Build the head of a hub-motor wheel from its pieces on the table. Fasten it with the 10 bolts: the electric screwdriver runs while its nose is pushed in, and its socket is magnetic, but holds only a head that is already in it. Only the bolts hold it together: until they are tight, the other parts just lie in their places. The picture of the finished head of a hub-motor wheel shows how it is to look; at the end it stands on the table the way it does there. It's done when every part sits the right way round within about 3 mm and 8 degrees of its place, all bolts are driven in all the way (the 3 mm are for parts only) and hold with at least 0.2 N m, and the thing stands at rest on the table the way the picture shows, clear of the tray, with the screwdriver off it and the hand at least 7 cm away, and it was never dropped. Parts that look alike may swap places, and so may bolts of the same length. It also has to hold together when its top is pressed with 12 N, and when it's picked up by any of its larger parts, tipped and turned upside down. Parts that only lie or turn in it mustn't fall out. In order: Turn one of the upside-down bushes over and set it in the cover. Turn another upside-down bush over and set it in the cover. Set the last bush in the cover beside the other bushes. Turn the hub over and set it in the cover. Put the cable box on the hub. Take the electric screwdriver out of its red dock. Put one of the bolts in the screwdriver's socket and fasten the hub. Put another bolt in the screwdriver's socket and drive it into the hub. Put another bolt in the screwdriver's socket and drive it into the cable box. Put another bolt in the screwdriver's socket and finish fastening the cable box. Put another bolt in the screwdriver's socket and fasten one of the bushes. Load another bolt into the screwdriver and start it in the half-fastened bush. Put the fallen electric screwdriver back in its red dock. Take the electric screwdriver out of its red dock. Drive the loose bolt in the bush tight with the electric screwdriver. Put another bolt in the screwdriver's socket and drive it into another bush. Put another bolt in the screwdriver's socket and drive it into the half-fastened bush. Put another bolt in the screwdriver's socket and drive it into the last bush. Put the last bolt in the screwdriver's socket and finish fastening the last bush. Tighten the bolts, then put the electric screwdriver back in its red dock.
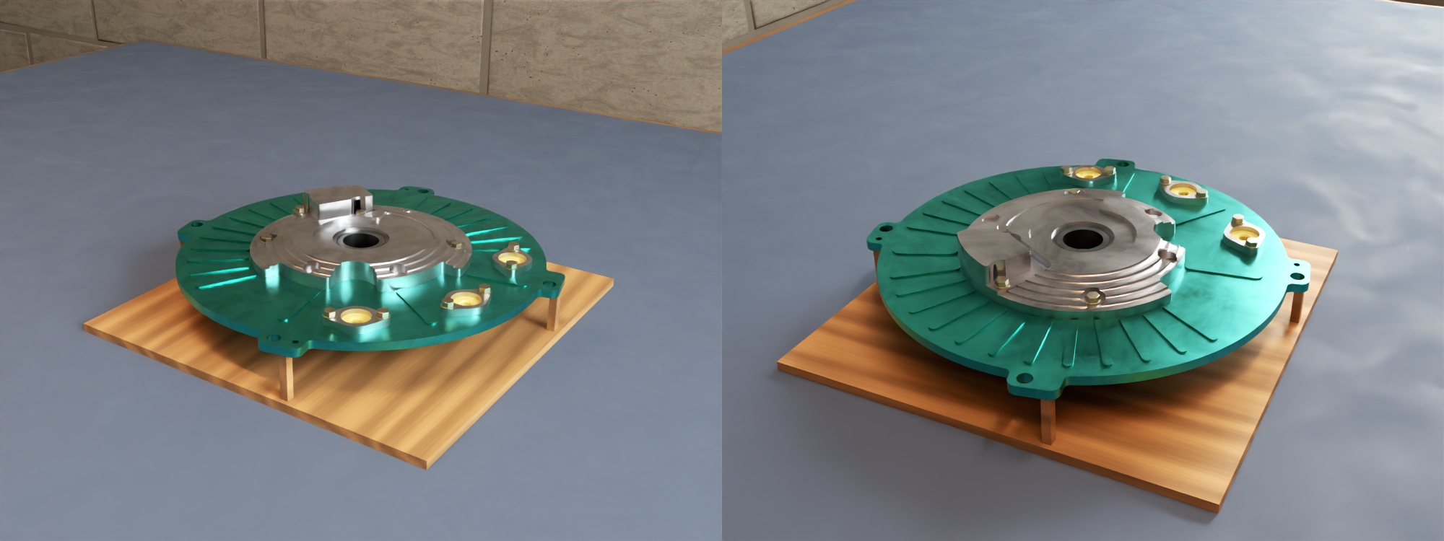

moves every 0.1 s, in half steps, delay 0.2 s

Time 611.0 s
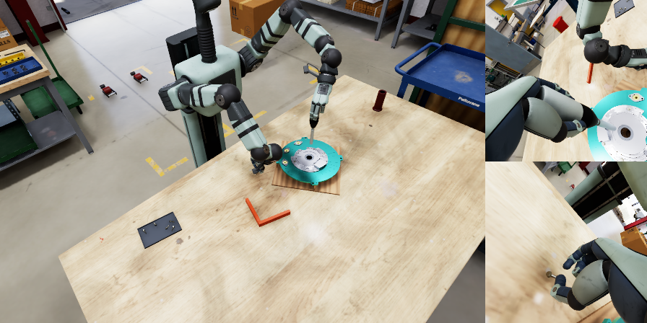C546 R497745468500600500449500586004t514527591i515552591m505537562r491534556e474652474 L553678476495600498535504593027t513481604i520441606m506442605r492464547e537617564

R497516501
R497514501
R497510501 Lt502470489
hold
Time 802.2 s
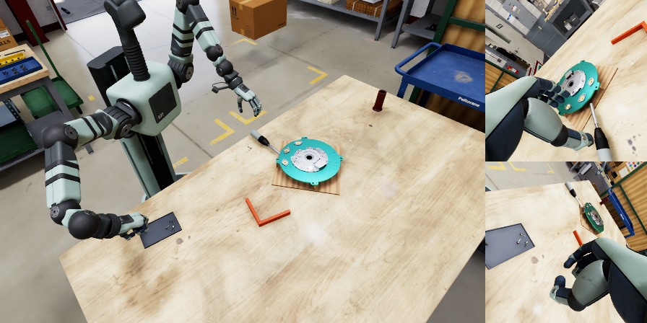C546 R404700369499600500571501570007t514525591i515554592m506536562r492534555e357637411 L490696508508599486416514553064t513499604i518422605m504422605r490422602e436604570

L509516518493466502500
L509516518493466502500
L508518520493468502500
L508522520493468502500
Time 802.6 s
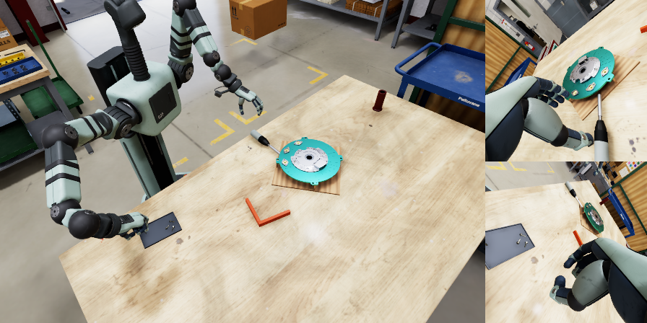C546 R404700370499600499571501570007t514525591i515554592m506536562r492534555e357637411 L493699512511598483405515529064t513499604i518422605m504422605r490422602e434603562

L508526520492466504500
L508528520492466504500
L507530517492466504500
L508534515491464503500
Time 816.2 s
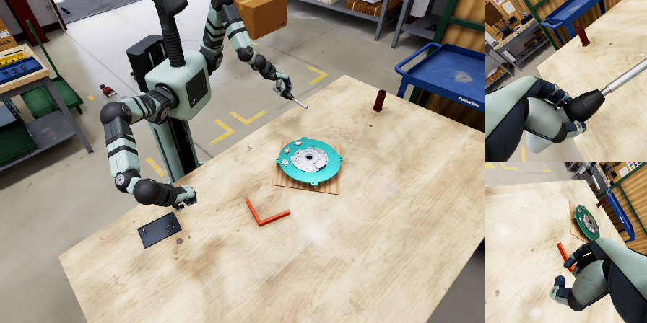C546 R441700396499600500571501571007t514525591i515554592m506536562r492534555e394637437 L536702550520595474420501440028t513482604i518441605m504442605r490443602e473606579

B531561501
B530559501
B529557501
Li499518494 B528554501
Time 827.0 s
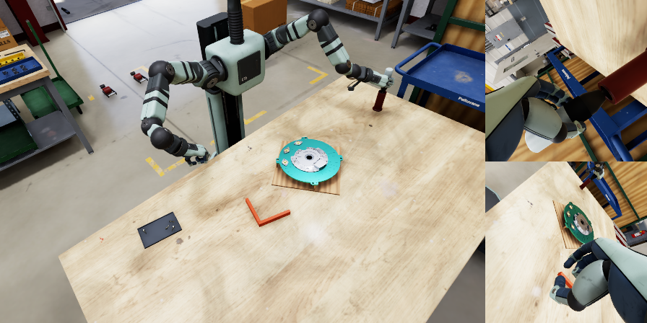C546 R444700440499600500592501540007t514525591i515554592m506536562r492534555e414637495 L656708569568541560435497576028t513482604i518441605m504442606r490443602e569634580

L501508504
L501508504
L499508504
L499504502
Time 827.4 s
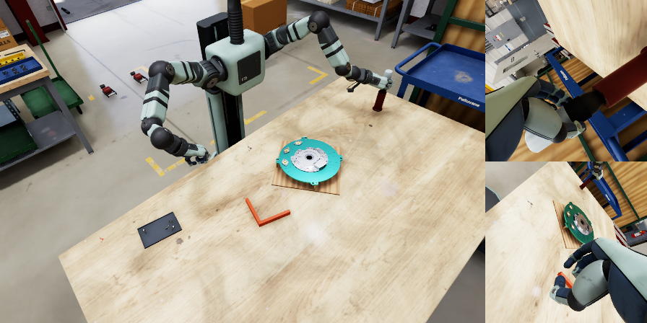C546 R444700440499600500592501540007t514525591i515554592m506536562r492534555e414637495 L656711569568541560435497576028t513482604i518441605m504442606r490443602e569636579

hold
hold
hold
L499498502
L499500502t500484497i499509498m500504499r500502500
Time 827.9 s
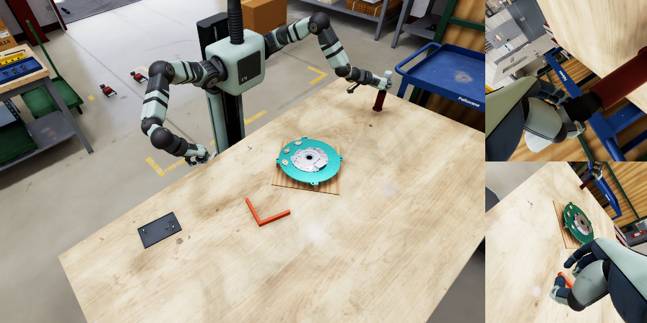C546 R444700440499600500592501540007t514525591i515554592m506536562r492534555e414637495 L656712569568541560435497576028t513482604i518442605m504442606r490443602e570637579

Lt501500500i500501500m500501500r500501500
Lt500501500i500499500m500499500r500499500
hold
Lt500499500i500499500m500499500r500498500
Lt500500499i500499500m500498500r500498500
Lt500504499i500495500m500495500r500495500
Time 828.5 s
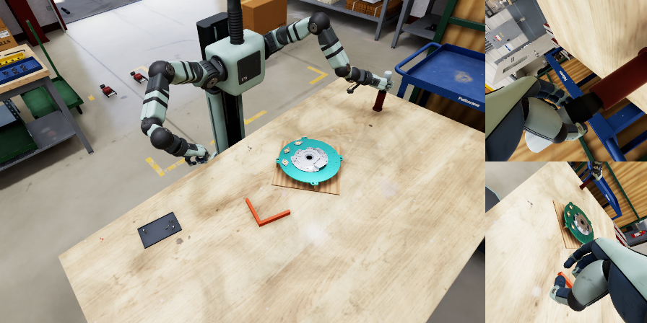C546 R444700440499600500592501540007t514525591i515554592m506536562r492534555e414637495 L656712569569541560435497576032t513485605i518440606m504440606r490442602e570637579

Lt499506500i500492500m500492500r500492500
Lt499508500i500490500m499491500r500489500
Lt499508500i500490499m499490499r500489500
Lt500506500r500491500
Li500497500
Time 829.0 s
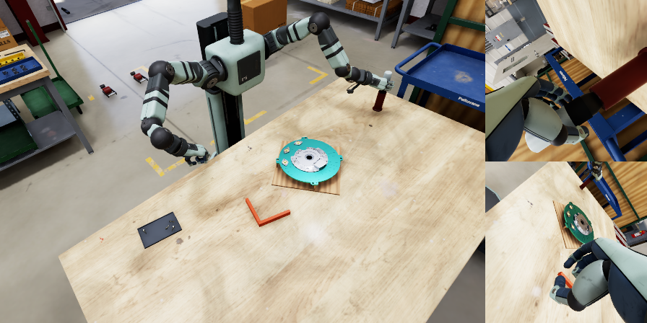C546 R444700440499600500592501540007t514525591i515554592m506536562r492534555e414637495 L656712569569541560435497576045t513491604i518432606m504433606r489434602e570637579

Lt500501500m500498500
hold
L499496502
L499492502
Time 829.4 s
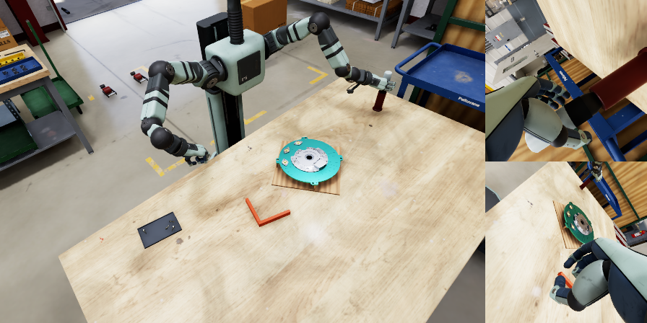C546 R444700440499600500592501540007t514525591i515554592m506536562r492534555e414637495 L656712569569541560435497576058t513496604i518426605m503426605r489425603e570637579

L499482502
L499472502
L497460501e493474516
L499448502
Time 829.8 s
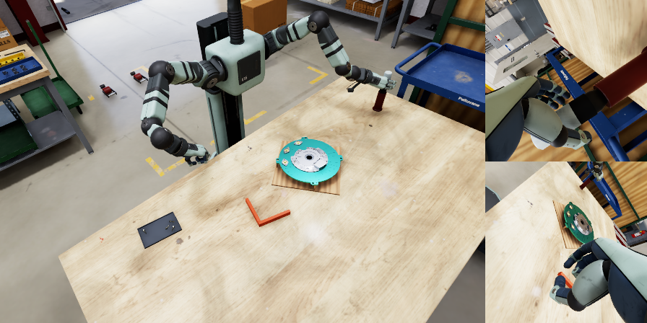C546 R444700440499600500592501540007t514525591i515554592m506536562r492534555e414637495 L656709569568541560435497576058t513496604i518426605m503425605r489425603e569634580

L501440504
L503438505
L503444503
L503456505
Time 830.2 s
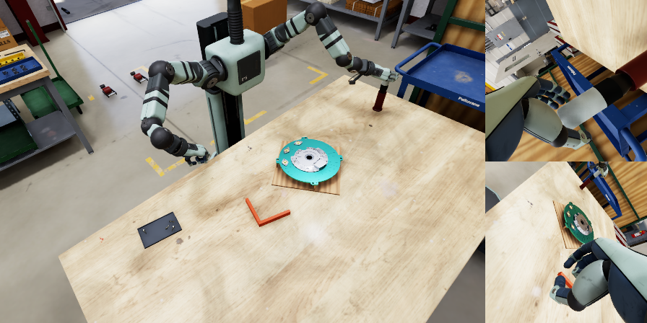C546 R444700440499600500592501540007t514525591i515554592m506536562r492534555e414637495 L656698569569541560435498576058t513496604i518426605m503425605r489425603e566628583

L501468504
L499480504
L499490504
hold
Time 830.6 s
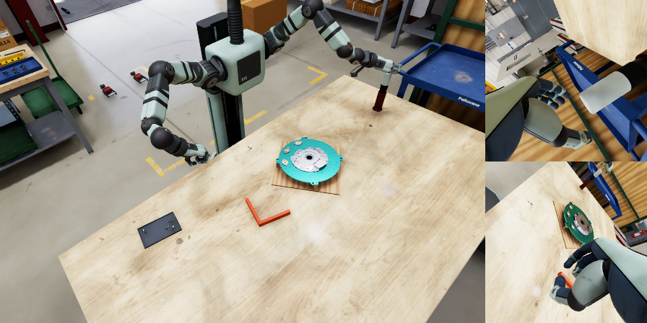C546 R444700440499600500592501540007t514525591i515554592m506536562r492534555e414637495 L656689569568541560435498576058t512496604i518426605m503425605r489425602e563623587

hold
hold
L499498502
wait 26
L501494504
L501482504
L499466504
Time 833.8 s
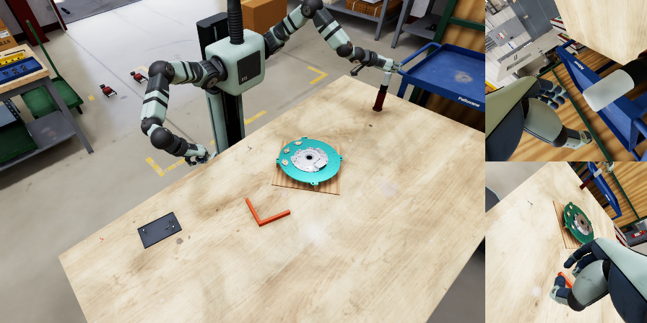C546 R444700440499600500592501540007t514525591i515554592m506536562r492534555e414637495 L656688569568541560435497576058t513496604i518426605m503425605r489425602e563622587

L497446501
L497438501
L499450504
L503468505
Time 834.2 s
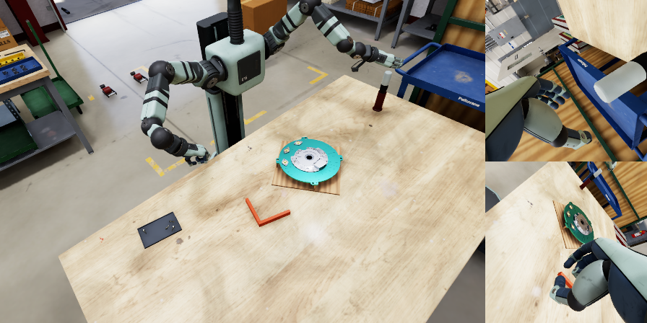C546 R444700440499600500592501540007t514525591i515554592m506536562r492534555e414637495 L656681569568541560435497576058t513496604i518426605m503425605r489425603e560619589

L503486503
hold
hold
hold
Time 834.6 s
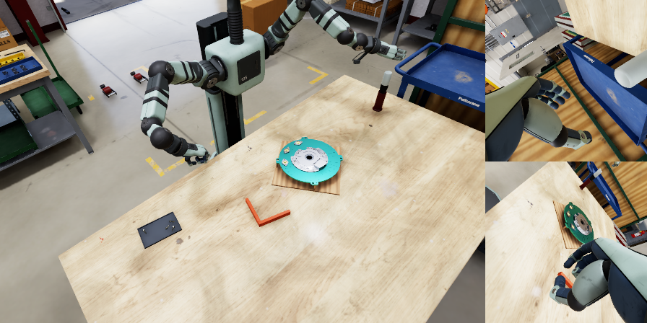C546 R444700440499600500592501540007t514525591i515554592m506536562r492534555e414637495 L656673570568541561435497576058t512496604i518426605m503425605r489425602e558616591

hold
Lt500501500i500498500
Lt500504500i500494500m500497500r500507499
Lt500509500i501491500m501491500r500526489
Lt500512499i502491500m502487500r502538470
Lt500510499i502491499m502488500r502532460
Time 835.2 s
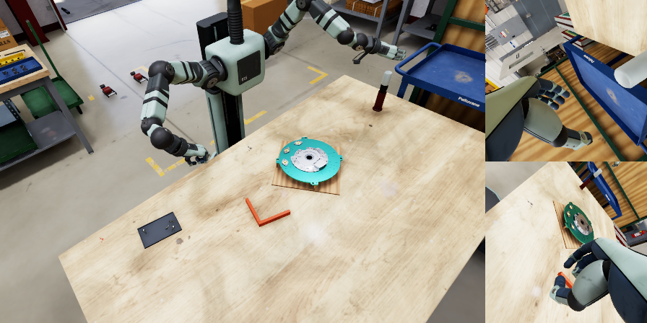C546 R444700440499600500592501540007t514525591i515554592m506536562r492534555e414637495 L656673569568541561435497576063t512498604i518422606m503424605r489430602e558616591

Lm501493500r502514467
Lr501503482
hold
Lr500500497
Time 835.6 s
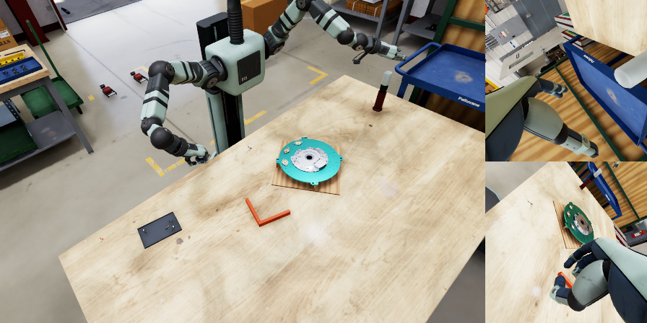C546 R444700440499600500592501540007t514525591i515554592m506536562r492534555e414637495 L656673569568541561435497576080t512510603i520412605m505411605r491466560e558616591

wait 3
Li500501500
L499498502497500501500t500497501i500504501m500504500
L496496499497500503500t500493501i500507500m500507500
L493492496493500508500t500490501i500507500m500510500
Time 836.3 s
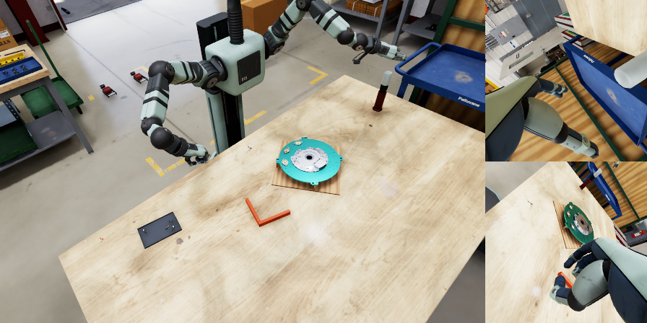C546 R444700440499600500592501540007t514525591i515554592m506536562r492534555e414637495 L656674569568541560435497576080t512510603i520414605m505410605r492466555e558616592

L491490495490500511500t500489500i500507499m500511500
L490492497484500516500t500496501i500498500m500502500
L492492498481500519500t501484500i500505500m500507499r500500498
L496492499478500522500t501472497i499513500m500513498
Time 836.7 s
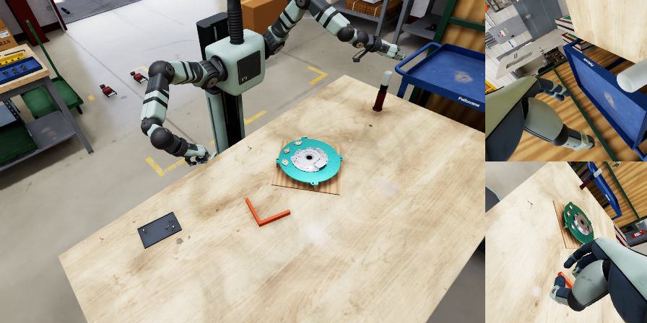C546 R444700440499600500592501540007t514525591i515554592m506536562r492534555e414637495 L654672568565549558435497576063t513499605i520424606m505422605r492466555e557614595

L497494501477502524500t502467494i499517499m500517498r500500497
L500498506477500524500t501479494i499513498m500513498
L503500509477500526500t499520501i501493499m500493501r500500502
L506500508475500525500t498529504i501487500m500487502
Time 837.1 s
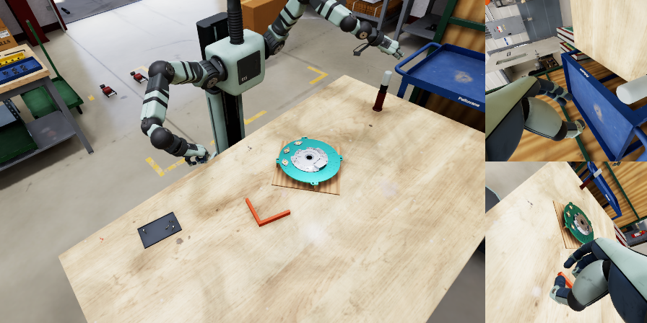C546 R444700440499600500592501540007t514525591i515554592m506536562r492534555e414637495 L653672567555568548435499576021t514470602i519437606m505436604r492466553e560612604

L506502508475500525500t499525503
L505506510477500526500
L505506510477500524500m500499500
L507508511477500524500
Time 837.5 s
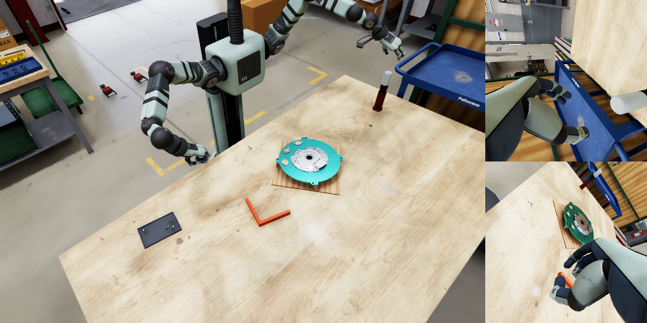C546 R444700440499600500592501540007t514525591i515554592m506536562r492534555e414637495 L654673568542584536435500576053t512493605i520427605m505426605r492466555e564613611

L507510511475500524500
L509514511475500524500
L509516511477500524500
L509522511477500524500
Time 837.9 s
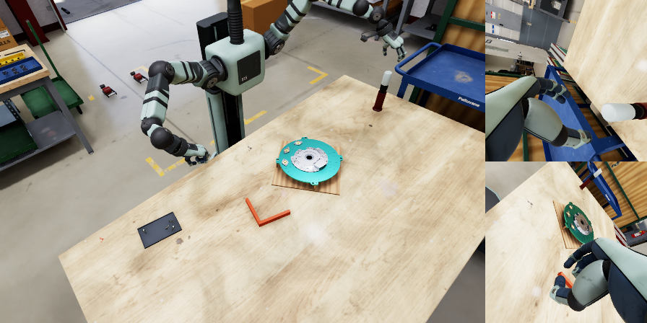C546 R444700440499600500592501540007t514525591i515554592m506536562r492534555e414637495 L655676569523596518435502576058t513496605i520426605m505425605r492466555e572618622

L508528509477500524500
L506530508481500521500
L503530505487500515500
L501526503491500510500
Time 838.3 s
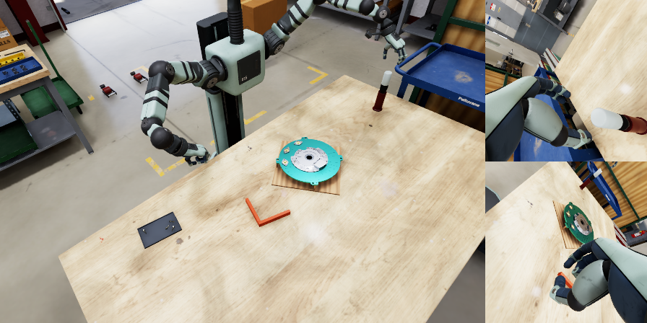C546 R444700440499600500592501540007t514525591i515554592m506536562r492534555e414637495 L656680570507600503435502576058t513496605i520426605m505425605r492466555e578623626

L501518503494500506500
L499510504497500503500
hold
L499500502
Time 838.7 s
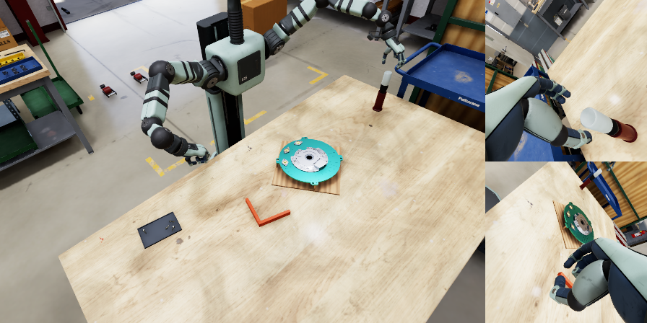C546 R444700440499600500592501540007t514525591i515554592m506536562r492534555e414637495 L657686570498600495435502576058t513496605i520426605m505425605r492466555e582628629

L499500502
hold
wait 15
L499504502
L501514504
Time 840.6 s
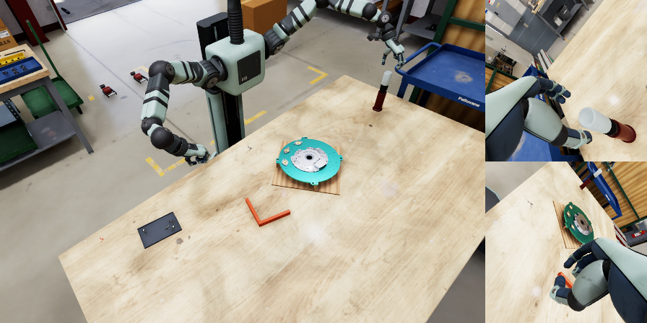C546 R444700440499600500592501540007t514525591i515554592m506536562r492534555e414637495 L656687570498600495435502576058t513496605i520426605m505425605r492466555e582628629

L501524504503500499500
L501534504t500497500i500503500m500502500
L497544503503500499500t500495500i500506500m500505500
L497550503t500495500m500505500
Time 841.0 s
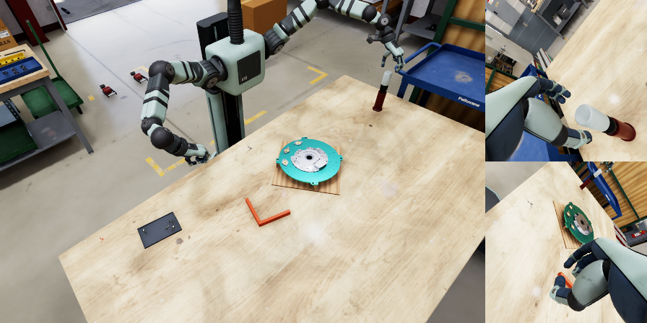C546 R444700440499600500592501540007t514525591i515554592m506536562r492534555e414637495 L657691570498600496435502576058t513496605i520426605m505425605r492466555e582629629

L497550503t500495500i500504500m500505500
L499550504t500495500i500503500m500502500e516526503
L499546502t501487499i500507500m500506499r500500498
L498538499t500501500i500499500m500501500r500500499
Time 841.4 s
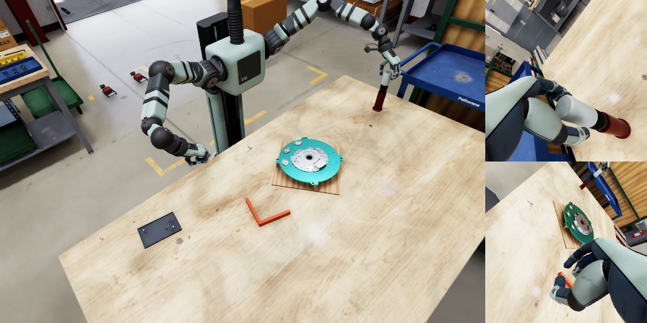C546 R444700440499600500592501540007t514525591i515554592m506536562r492534555e414637495 L656702571499600497435501576046t513490605i520432605m505431605r492466555e585632630

L498526499t500503500i500498500r500500501
L500516500i500497500
L500510500
L497506501
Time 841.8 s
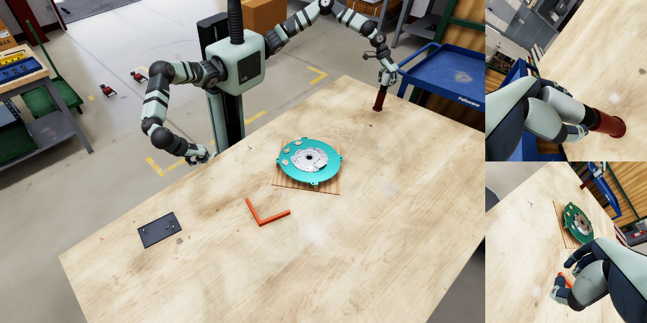C546 R444700440499600500592501540007t514525591i515554592m506536562r492534555e414637495 L657710571498600497435501576042t513488604i520433605m505433605r492466555e587636630

hold
hold
hold
hold
hold
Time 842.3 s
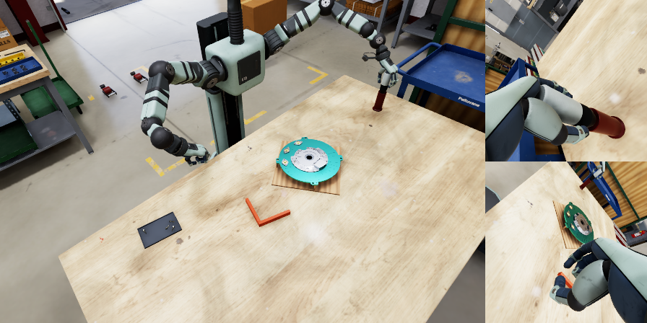C546 R444700440499600500592501540007t514525591i515554592m506536562r492534555e414637495 L656711570499600497435501576044t513489604i520432605m505433605r492466556e587637630

L499504502
L499506502
hold
L499508504
hold
L499508504t500497500i500502500m500502500
Lt500494500i500505500m500505500
Lm500505500
Lt500495500i500505500m500505500
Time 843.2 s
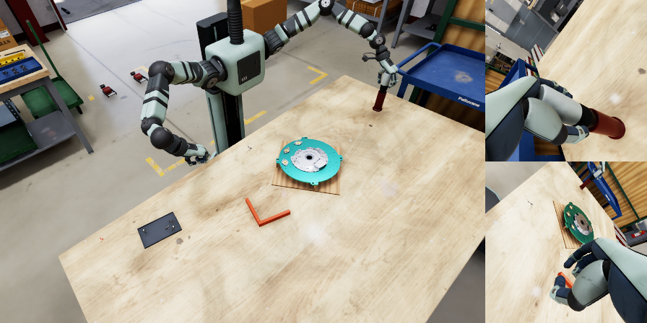C546 R444700440499600500592501540007t514525591i515554592m506536562r492534555e414638495 L656711570499600497435502576043t513489604i520433605m505433605r492466556e588637630

Lt500496500i500505500m500505500
Lt500501500i500499500m500505500
L499510504i500498500m500503500
Lt500488498i499506499m500505498r500500499
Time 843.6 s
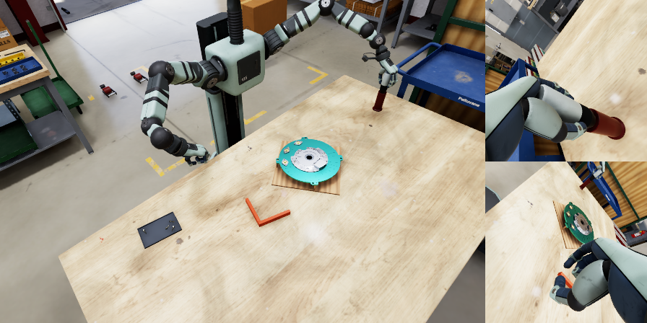C546 R444700440499600500592501540007t514525591i515554592m506536562r492534555e414638495 L656711570499600496435502576031t513483605i520439605m505439605r492466556e588637630

L498510506t502477493i499513497m500509496r500500497
Lt503470490i499516496m500513495
Li499513497
Lt503471490i498514497m499514495r500500498
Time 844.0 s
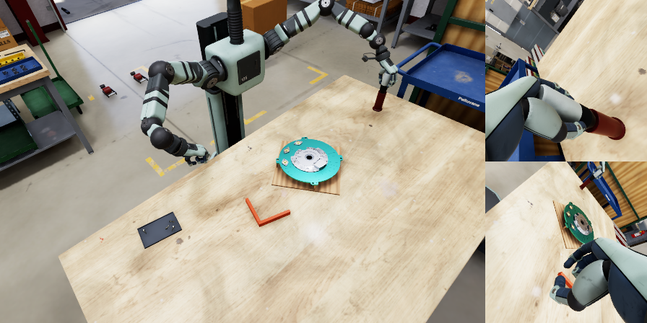C546 R444700440499600500592501540007t514525591i515554592m506536562r492534555e414638495 L656711570499600496435502576028t513481604i520441605m505441605r492466554e588638630

Lr500500498
Li498514496r500500498
Lr500500498
Lr500500498e495488475
L501506504r500499498
L501500504r500499498
